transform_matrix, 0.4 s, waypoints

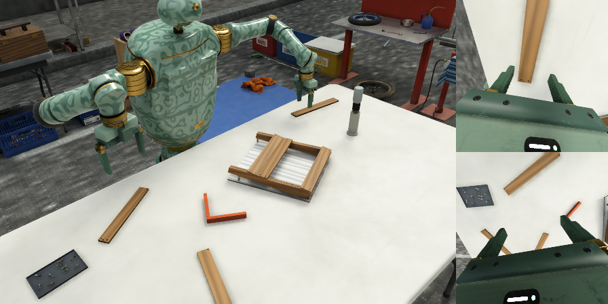R 364 -506 286, 0 0 -100, -1 100 0, 110. L 410 449 63, 0 0 -100, 92 -39 0, 70. Base. Camera 1165 -975 893, -54 62 -57, 78 63 -6
right matrix: -1.000 -0.014 -0.002 0.364 -0.014 1.000 0.001 -0.506 0.002 0.001 -1.000 0.286; gripper: 0.110
left matrix: 0.394 0.919 0.004 0.410 0.919 -0.394 0.004 0.449 0.006 0.002 -1.000 0.063; gripper: 0.070
base: 0.000 0.000 0.000

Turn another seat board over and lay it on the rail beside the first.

right matrix: -1.000 -0.013 -0.002 0.363 -0.013 1.000 0.001 -0.506 0.002 0.001 -1.000 0.287
left matrix: 0.394 0.919 0.004 0.410 0.919 -0.394 0.004 0.449 0.005 0.002 -1.000 0.063
base: 0.001 -0.033 0.044
